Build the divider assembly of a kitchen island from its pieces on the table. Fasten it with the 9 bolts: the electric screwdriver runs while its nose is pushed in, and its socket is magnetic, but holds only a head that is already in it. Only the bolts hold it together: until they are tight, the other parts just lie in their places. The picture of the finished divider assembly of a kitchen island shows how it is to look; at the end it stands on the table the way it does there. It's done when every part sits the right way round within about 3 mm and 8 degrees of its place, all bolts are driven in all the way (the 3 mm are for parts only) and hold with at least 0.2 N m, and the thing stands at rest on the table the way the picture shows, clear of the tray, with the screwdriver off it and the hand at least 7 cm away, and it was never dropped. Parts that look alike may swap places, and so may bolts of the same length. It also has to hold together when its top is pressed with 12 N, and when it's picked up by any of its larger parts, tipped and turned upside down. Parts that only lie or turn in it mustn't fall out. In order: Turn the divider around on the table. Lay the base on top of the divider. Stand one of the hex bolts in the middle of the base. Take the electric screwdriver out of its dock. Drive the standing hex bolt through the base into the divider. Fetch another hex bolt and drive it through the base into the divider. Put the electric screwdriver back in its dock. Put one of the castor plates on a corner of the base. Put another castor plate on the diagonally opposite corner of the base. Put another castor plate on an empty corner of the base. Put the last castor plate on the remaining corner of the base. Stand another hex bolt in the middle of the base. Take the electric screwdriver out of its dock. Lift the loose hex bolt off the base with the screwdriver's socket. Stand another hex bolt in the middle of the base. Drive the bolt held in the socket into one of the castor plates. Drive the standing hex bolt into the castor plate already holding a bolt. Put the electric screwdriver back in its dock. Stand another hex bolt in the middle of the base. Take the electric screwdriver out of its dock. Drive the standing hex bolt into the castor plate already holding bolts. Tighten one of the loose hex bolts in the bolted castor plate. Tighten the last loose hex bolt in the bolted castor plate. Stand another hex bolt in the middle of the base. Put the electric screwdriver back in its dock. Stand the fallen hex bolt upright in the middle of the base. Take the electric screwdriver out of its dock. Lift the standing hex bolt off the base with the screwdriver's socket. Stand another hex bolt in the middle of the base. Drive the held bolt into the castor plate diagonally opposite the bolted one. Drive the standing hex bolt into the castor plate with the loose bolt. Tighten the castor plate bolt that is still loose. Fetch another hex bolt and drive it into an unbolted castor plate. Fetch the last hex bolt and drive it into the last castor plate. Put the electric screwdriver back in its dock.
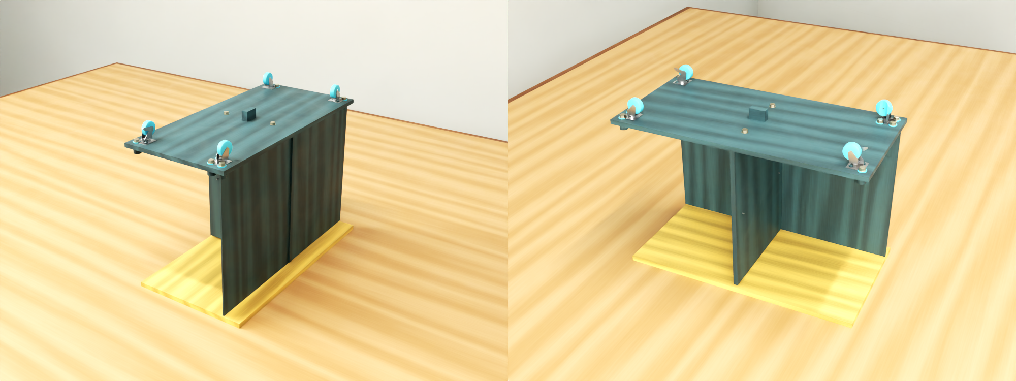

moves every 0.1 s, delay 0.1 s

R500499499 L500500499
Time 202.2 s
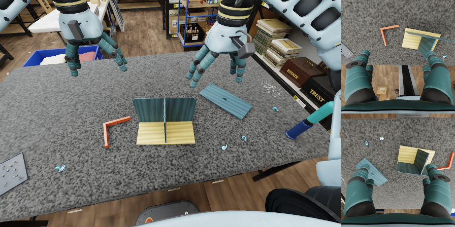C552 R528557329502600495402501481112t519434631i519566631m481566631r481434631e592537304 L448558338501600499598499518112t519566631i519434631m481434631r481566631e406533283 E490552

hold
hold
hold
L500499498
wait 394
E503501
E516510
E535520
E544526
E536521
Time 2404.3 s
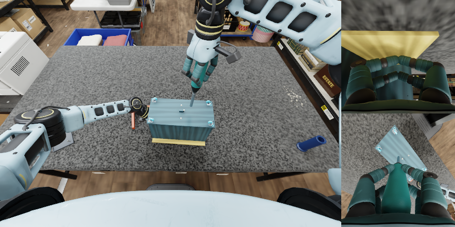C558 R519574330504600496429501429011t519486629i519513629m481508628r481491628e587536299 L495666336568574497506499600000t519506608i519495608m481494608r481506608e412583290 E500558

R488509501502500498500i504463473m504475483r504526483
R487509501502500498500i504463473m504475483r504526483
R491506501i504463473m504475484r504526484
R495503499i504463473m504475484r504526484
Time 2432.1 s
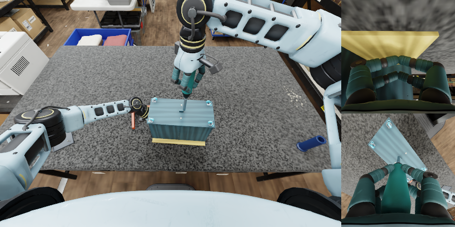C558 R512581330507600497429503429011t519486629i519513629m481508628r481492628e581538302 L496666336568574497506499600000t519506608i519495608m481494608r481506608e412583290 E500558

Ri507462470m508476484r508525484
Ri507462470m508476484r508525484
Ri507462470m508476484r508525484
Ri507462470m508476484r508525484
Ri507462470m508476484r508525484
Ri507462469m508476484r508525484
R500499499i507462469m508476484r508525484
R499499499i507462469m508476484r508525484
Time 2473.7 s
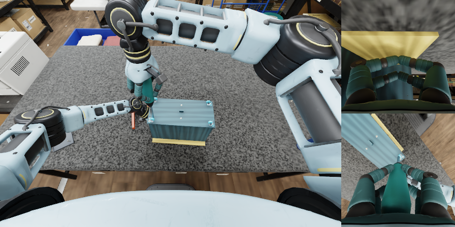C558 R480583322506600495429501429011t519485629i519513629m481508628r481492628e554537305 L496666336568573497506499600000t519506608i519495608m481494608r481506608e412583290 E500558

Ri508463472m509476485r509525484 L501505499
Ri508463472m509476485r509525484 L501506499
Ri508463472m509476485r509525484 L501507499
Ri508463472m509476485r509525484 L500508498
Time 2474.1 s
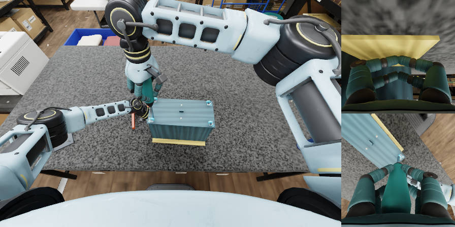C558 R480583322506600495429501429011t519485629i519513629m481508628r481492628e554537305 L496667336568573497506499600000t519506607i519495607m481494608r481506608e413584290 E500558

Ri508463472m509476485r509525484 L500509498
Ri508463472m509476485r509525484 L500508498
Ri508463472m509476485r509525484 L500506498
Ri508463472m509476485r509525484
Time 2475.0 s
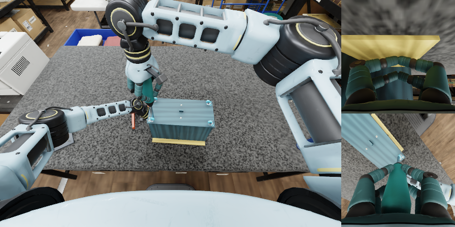C558 R479583323506600495429501429011t519485629i519513629m481508628r481492628e553537306 L496668337567574497506498600000t519506606i519494606m481494608r481506608e414584291 E500558

Ri508463472m509476485r509525484
Ri508463472m509476485r509525484 Le503508495
Ri508463472m509476485r509525484
R500501499i508463472m509476485r509525484
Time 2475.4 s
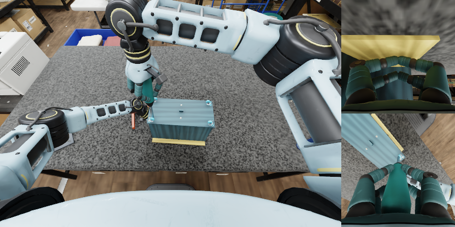C558 R479583323506600495429501429011t519485629i519513629m481508628r481492628e553537306 L496668337567574497506499600000t519505606i519494606m481494608r481506608e414584291 E500558

R500503499i508463472m509476485r509525484
R501504500i508463472m509476485r509525484
R501506500i508463472m509476485r509525484
Ri508463472m509476485r509525484
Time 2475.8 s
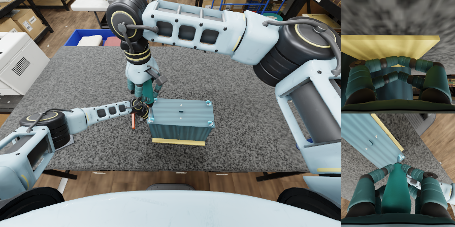C558 R479584323506600495429501429011t519485629i519513629m481508628r481492628e553538306 L496668337567574497506498600000t519506606i519494606m481494608r481506608e414585290 E500558

Ri508463472m509476485r509525484
Ri508463472m509476485r509525484
Ri508463472m509476485r509525484
Ri508463472m509476485r509525484
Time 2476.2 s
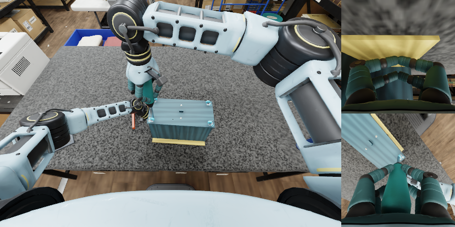C558 R479585323506600495429501429011t519485629i519513629m481508628r481492628e554538306 L496668337567574497506498600000t519506606i519494606m481494608r481506608e414585290 E500558

Ri508463472m509476485r509525484
Ri508463472m509476485r509525484
Ri508463472m509476485r509525484
Ri508463472m509476485r509525484
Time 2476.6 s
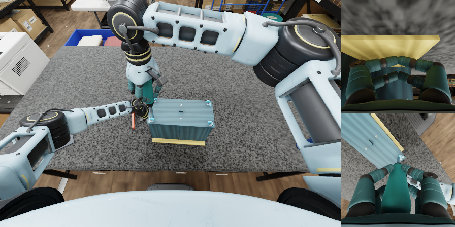C558 R479585323506600495429501429011t519485629i519513629m481508628r481492628e554538306 L496668337567574497506498600000t519506606i519494606m481494608r481506608e414585290 E500558

Ri508463472m509476485r509525484
R500500500i508463472m509476485r509525484
R500499500i508463472m509476485r509525484
Ri508463472m509476485r509525484
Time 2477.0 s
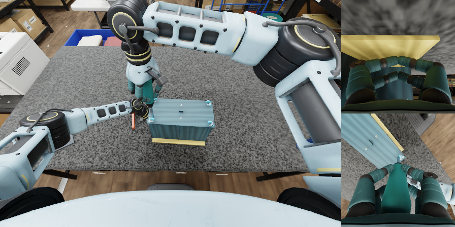C558 R479585323506600495429501429011t519485629i519513629m481508628r481492628e554538306 L496668337567574497506498600000t519506606i519494606m481494608r481506608e414585290 E500558

Ri508463472m509476485r509525484
Ri508463472m509476485r509525484
Ri508463472m509476485r509525484
Ri508463472m509476485r509525484
Ri508463472m509476485r509525484
Ri508463472m509476485r509525484
Ri508463472m509476485r509525484
Ri508463472m509476485r509525484
Ri508463472m509476485r509525484
Ri508463472m509476485r509525484
R501500499i508463472m509476485r509525484
R501501499i508463472m509476485r509525484
R501502499i508463472m509476485r509525484
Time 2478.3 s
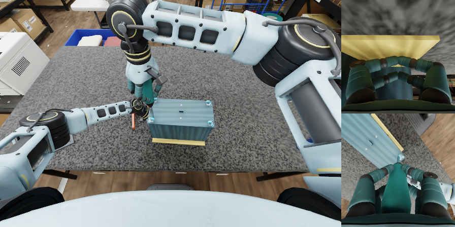C558 R479584323506600495429501429011t519485629i519513629m481508628r481492628e553538306 L496668337567574497506498600000t519506606i519494606m481494608r481506608e414585290 E500558

R500503500i508463472m509476485r509525484
R500503500i508463472m509476485r509525484
Ri508463472m509476485r509525484
Ri508463472m509476485r509525484
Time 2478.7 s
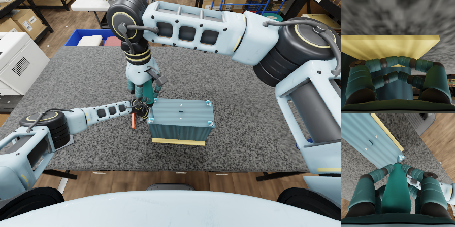C558 R479585323506600495429501429011t519485629i519513629m481508628r481492628e553538306 L496668337567574497506498600000t519506606i519494606m481494608r481506608e414585290 E500558

R501503500499501500500i508463472m509476485r509525484
Ri508463472m509476485r509525484
R501503500i508463472m509476485r509525484
Ri508463472m509476485r509525484
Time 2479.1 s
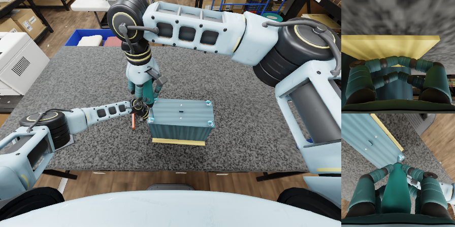C558 R479585323506600495429500430011t519485629i519513629m481508628r481492628e554538306 L496668337567574497506498600000t519506606i519494606m481494608r481506608e414585290 E500558

Ri508463472m509476485r509525484
R501503500i508463472m509476485r509525484
Ri508463472m509476485r509525484
Ri508463472m509476485r509525484
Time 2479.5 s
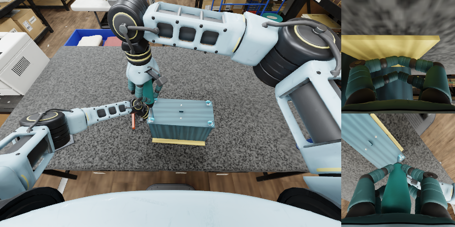C558 R480585323506600495429500430011t519485629i519513629m481508628r481492628e554538306 L496668337567574497506498600000t519506606i519494606m481494608r481506608e414585290 E500558

Ri508463472m509476485r509525484
R499503499500501499500i508463472m509476485r509525484
Ri508463472m509476485r509525484
Ri508463472m509476485r509525484
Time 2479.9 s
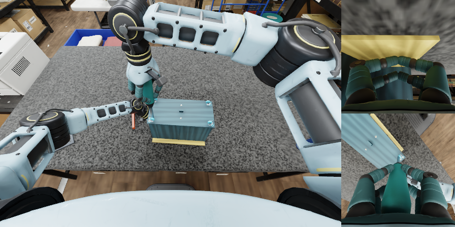C558 R479585323506600495428500430011t519485629i519513629m481508628r481492628e554538306 L496668337567574497506498600000t519506606i519494606m481494608r481506608e414585290 E500558

Ri508463472m509476485r509525484
Ri508463472m509476485r509525484
R501503500i508463472m509476485r509525484
R501503500499501500500i508463472m509476485r509525484
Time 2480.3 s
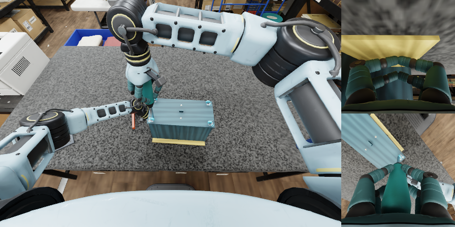C558 R479585323506600495428501431011t519485629i519513629m481508628r481492628e553538306 L496668337567574497506498600000t519506606i519494606m481494608r481506608e414585290 E500558

Ri508463472m509476485r509525484
R501503500i508463472m509476485r509525484
Ri508463472m509476485r509525484
Ri508463472m509476485r509525484
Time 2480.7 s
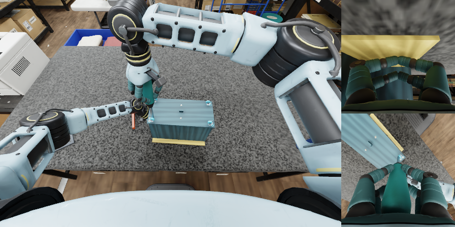C558 R479585323506600495428501431011t519485629i519513629m481508628r481492628e553538306 L496668337567574497506498600000t519506606i519494606m481494608r481506608e414585290 E500558

Ri508464472m509476485r509525484
R500499501i508464472m509476485r509524485
Ri508463472m509476485r509524485
R500499499500500500500i508463472m509476485r509524484
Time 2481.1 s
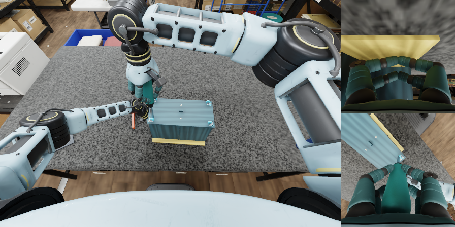C558 R479585323506600495428501431012t518485629i519513629m481507628r481492628e553538306 L496668337567574497506498600000t519506606i519494606m481494608r481506608e414585290 E500558

Ri508463472m509476485r509524484
Ri508464472m509476485r509524484
Ri508464472m509476485r509524484
R500499500i508464472m509476485r509524484
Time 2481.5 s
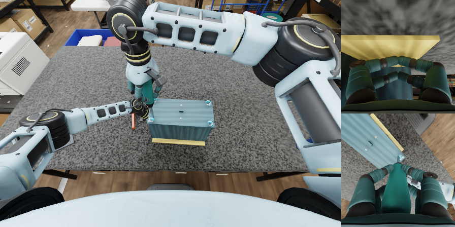C558 R479585323506600495428501431012t518485629i519513629m481507628r481492628e553538306 L496668337567574497506498600000t519505606i519494606m481494608r481506608e414585290 E500558

R501494500499499500500i508464472m509476485r509524484
R501488500499498500500i508464472m509476485r509524484 L499503498
R500482501i508463472m509476485r509524484 L499499498
R499479501i508464472m509476484r509524484 L500495498
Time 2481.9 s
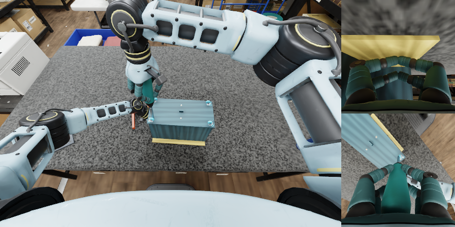C558 R480583323506600494428500430012t518485629i519513629m481507628r481492628e553537306 L496668337567574497506499600000t519505606i519494606m481494608r481506608e414585290 E500558

R498482496501499500500i508464472m509476484r509524484 L500495498
R495485492i508464472m509476485r509524484
R491490484503499500500i508464472m509476485r509524484
R490495482503500500500i508464472m509476485r509524484
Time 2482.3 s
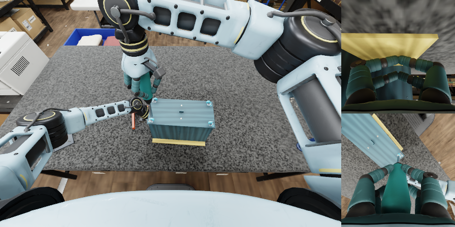C558 R478578321506600495429501429012t518485629i519513629m481507628r481492628e553535305 L496667336568574497506499600000t519506608i519494608m481494608r481506608e413584289 E500558

R492501484503500500500i508464472m509476484r509524484
R495505490i508464472m509476484r509524484
R498509496i508464472m509476484r509524484
R500510499i508464472m509476485r509524484
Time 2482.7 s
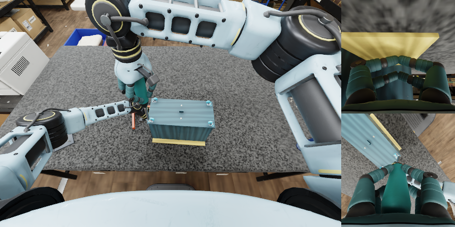C558 R476579317506600498429503429012t518485629i519513629m481507628r481492628e551534305 L496667336568573497506499600000t519506608i519494608m481494608r481506608e413584289 E500558

R502510500i508464472m509476485r509524484
R503508499i508464472m509476485r509524484
R502505499i507464472m509476484r509524484
Ri507464472m509476484r509524484
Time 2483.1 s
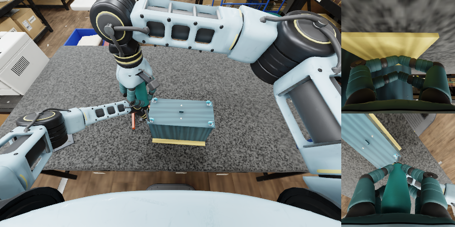C558 R476582317506600498429503429012t518485629i519513629m481507628r481492628e551535305 L496667336568573497506499600000t519506608i519494608m481494608r481506608e413584289 E500558

R501500499i507464472m509476485r509524484
Ri507464472m509476485r509524484
Rt498525486i507464472m509476485r509524484
Ri507464472m509476485r509524484
Ri507464472m509476484r509524484
Ri507464472m509476484r509524484 L501501499
Ri507464472m509476484r509524484 L501503499
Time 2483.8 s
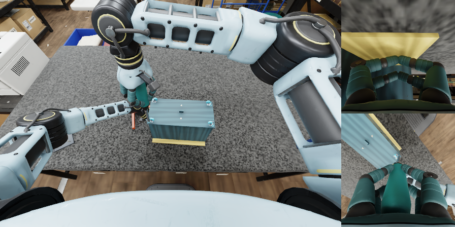C558 R476583318506600498429503429012t518485629i519513629m481507628r481492628e551536305 L496667336568573497506499600000t519506608i519494608m481494608r481506608e413584289 E500558

Ri507464472m509476484r509524484 L500505499
Ri507464472m509476485r509524484 L500506499
Ri507464472m509476485r509524484 L500507498
Ri507464472m509476484r509524484 L500507498
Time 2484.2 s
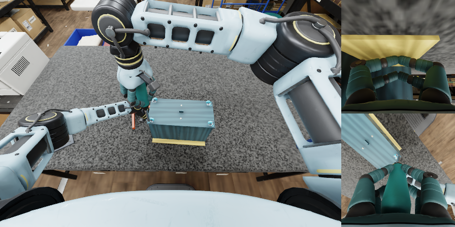C558 R476583318506600498429503429012t518485629i519513629m481507628r481492628e551536305 L496668337568573497506499600000t519506607i519494607m481494608r481506608e413585289 E500558

Ri507464472m509476484r509524484 L499508498
Ri507464472m509476484r509524484 L499507498
Ri507464472m509476484r509524484 L499506498
Ri507464472m509476484r509524484 L499505498
Ri507464472m509476485r509524484
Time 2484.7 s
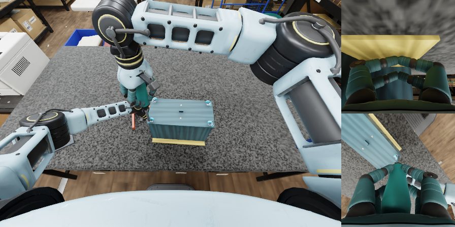C558 R476583318506600498429503429012t518485629i519513629m481507628r481492628e551536306 L496668337567574497506498600000t519506606i519494606m481494608r481506608e414585290 E500558

Ri507464472m509476485r509524484
Ri507464472m509476484r509524484
Ri507464472m509476484r509524484
Ri507464472m509476484r509524484
Ri507464472m509476484r509524484
Ri507464472m509476484r509524484 Le504508496
Ri507464472m509476484r509524484
Ri507464472m509476484r509524484
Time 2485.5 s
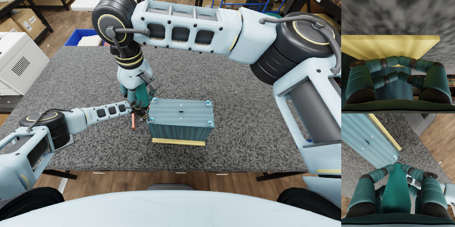C558 R476583318506600498429503429012t518485629i519513629m481507628r481492628e551536306 L496668337567574497506498600000t519506606i519494606m481494608r481506608e414585290 E500558

Ri507464472m509476484r509524484
Ri507464472m509476484r509524484
Ri507464472m509476484r509524484
Ri507464472m509476484r509524484
Ri507464472m509476484r509524484
Ri507464472m509476484r509524484
R501499500i507464472m509476484r509524484
R501500501i507464472m509476484r509524484
Ri507464472m509476484r509524484
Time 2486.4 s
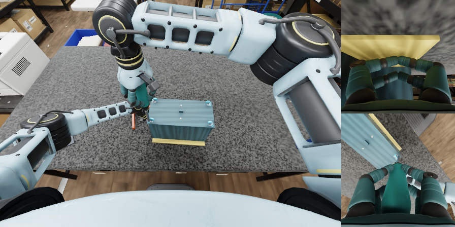C558 R476583318506600498429503429012t518485629i519513629m481507628r481492628e551536306 L496668337567574497506499600000t519506606i519494606m481494608r481506608e414586289 E500558

R500501500i507464472m509476484r509524484
Ri507464472m509476484r509524484
Ri507464472m509476484r509524484
Ri507464472m509476484r509524484
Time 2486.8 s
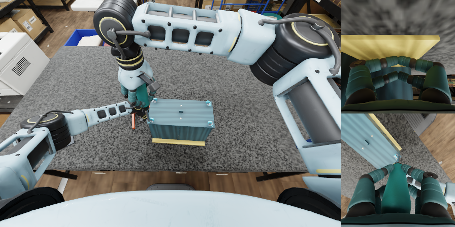C558 R476584318506600498429503429012t518485629i519513629m481507628r481492628e551536306 L496668337567574497506498600000t519506606i519494606m481494608r481506608e414586289 E500558

Ri507464472m509476484r509524484
Ri507464472m509476484r509524484
Ri507464472m509476484r509524484
Ri507464472m509476484r509524484
R501499500i507464472m509476484r509524484
Ri507464472m509476484r509524484
Ri507464472m509476484r509524484
Ri507464472m509476484r509524484
Ri507464472m509476484r509524484
R500500499i507464472m509476484r509524484
R500502499i507464472m509476484r509524484
R500504499i507464472m509476484r509524484
R500505500i507464473m509476485r509524485
Ri507464473m509476485r509524485
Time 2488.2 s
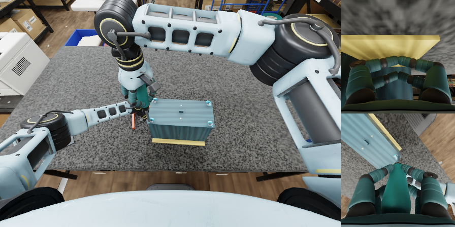C558 R476584318506600498429503429012t518485629i519513629m481507628r481492628e551537306 L496668337567574497506498600000t519506606i519494606m481494608r481506608e414586289 E500558

R501504500500501500500i507464473m509476485r509524485
Ri507464472m509476484r509524484
Ri507464472m509476484r509524484
Ri507464473m509476485r509524485
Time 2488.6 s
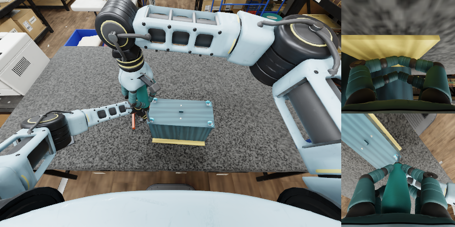C558 R476585318506600498429503430012t518485629i519513629m481507628r481492628e551537306 L496668337567574497506498600000t519506606i519494606m481494608r481506608e414586289 E500558

Ri507464473m509476485r509524485
R500503500i507464473m509476485r509524485
Ri507464472m509476484r509524484
Ri507464472m509476484r509524484
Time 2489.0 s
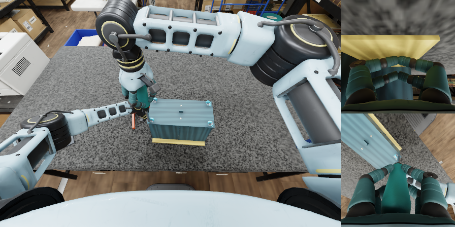C558 R476585318506600498429503430012t518485629i519513629m481507628r481492628e551537306 L496668337567574497506498600000t519506606i519494606m481494608r481506608e414586289 E500558

R500503499500501499500i507464473m509476485r509524485
Ri507464473m509476485r509524485
Ri507464473m509476485r509524485
R500503500i507464473m509476485r509524485
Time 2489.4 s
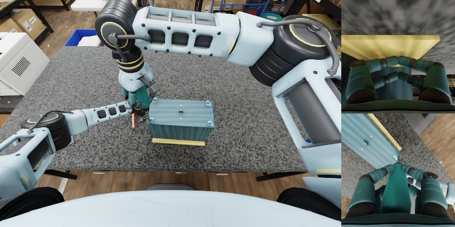C558 R476585318506600498428503430012t518485629i519513629m481507628r481492628e551537306 L496668337567574497506498600000t519506606i519494606m481494608r481506608e414586289 E500558

Ri507464473m509476485r509524485
Ri507464473m509476485r509524485
R501503500i507464473m509476485r509524485
R501503500500501500500i507464473m509476485r509524485
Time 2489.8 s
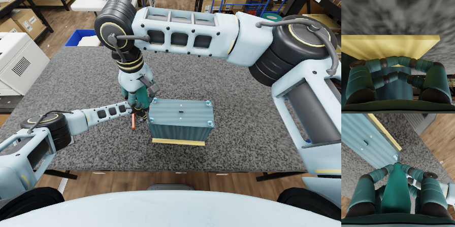C558 R476585318506600498428503431012t518485629i519513629m481507628r481492628e550537306 L496668337567574497506498600000t519506606i519494606m481494608r481506608e414586289 E500558

Ri507464473m509476485r509524485
R501504499i507464473m509476485r509524485
Ri507464473m509476485r509524485
Ri507464473m509476485r509524485
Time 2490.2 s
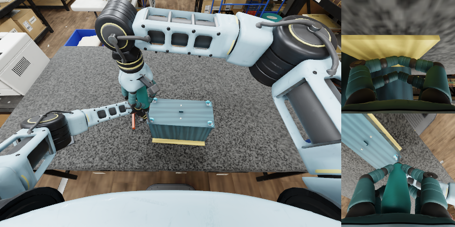C558 R476586318506600498428503431012t518485629i519513629m481507628r481492628e551537306 L496668337567574497506498600000t519506606i519494606m481494608r481506608e414586289 E500558

Ri507464473m509476485r509524485
Ri507464473m509476485r509524485 L499506498
Ri507464473m509476485r509524485
R501503500500501500500i507464473m509476485r509524485
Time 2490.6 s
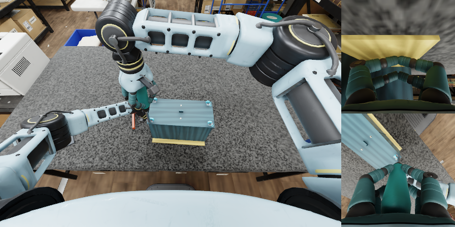C558 R476586318506600499428503431012t518485629i519513629m481507628r481492628e551537306 L496668337567574497506498600000t519506606i519494606m481494608r481506608e414586289 E500558

Ri507464473m509476485r509524485 L499505498
Ri507464473m509476485r509524485
Ri507464473m509476485r509524485
R500499500500500500500i507464473m509476485r509524485
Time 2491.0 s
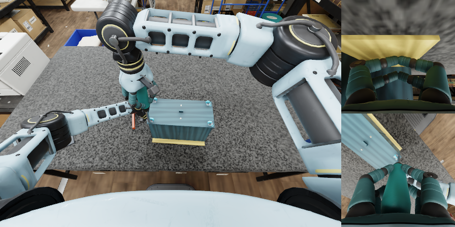C558 R476586318506600499427503432012t518485629i519513629m481507628r481492628e551537306 L496668337567574497506498600000t519506606i519494606m481494608r481506608e414586289 E500558

Ri507464473m509476485r509523485
Ri507464473m509477485r509524485
Ri507464473m509477485r509524485
Ri507464473m509477485r509524485
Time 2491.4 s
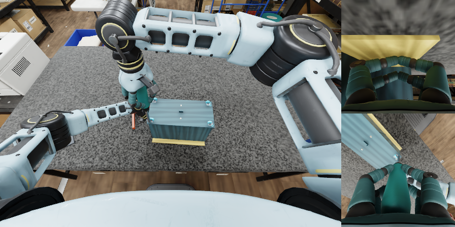C558 R476585318506600499427503431012t518485629i519513629m481507628r481492628e551537306 L496668337567574497506498600000t519506606i519494606m481494608r481506608e414586289 E500558

Ri507464473m509476485r509524485
Ri507464473m509476485r509524485
R501497499500499500500i507464473m509477485r509524485
R501491499500497500500i507464473m509477485r509524485
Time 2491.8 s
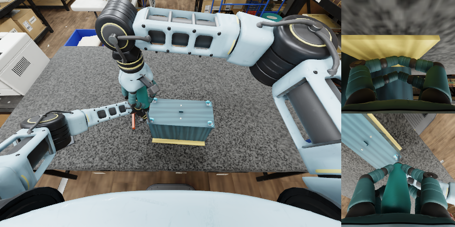C558 R476585318506600499427503432012t518485629i519513629m481507628r481492628e551537306 L496668337567574497506498600000t519506606i519494606m481494608r481506608e414586289 E500558

R501485499i507464473m509477485r509524485 L499502498
R500479498i507464472m509476485r509524484 L499497497
R500480499i507464472m509476485r509524484 L499496497
R500483502i507464472m509477485r509524484
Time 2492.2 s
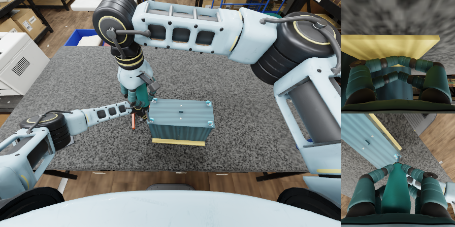C558 R476582318506600499429503430012t518485629i519513629m481507628r481492628e551535305 L495668337567574497506499600000t519506607i519494607m481494608r481506608e414586289 E500558

R501488505i507464473m509477485r509524485 L501498498
R502492509i507464473m509477485r509524485
R502498509i507464472m509477485r509524484
R501503507i507464472m509477485r509524484
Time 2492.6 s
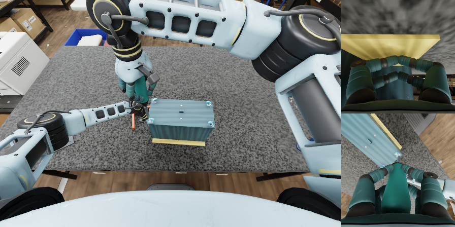C558 R476578319506600499429503430012t518485629i519513629m481507628r481492628e551534304 L496668336568574497506499600000t519506608i519494608m481494608r481506608e413586288 E500558

R501507503i507464472m509477485r509524484
R501510500i507464472m509477485r509524484
R502510499i507464472m509477485r509524484
R502509498i507464472m509477485r509524484
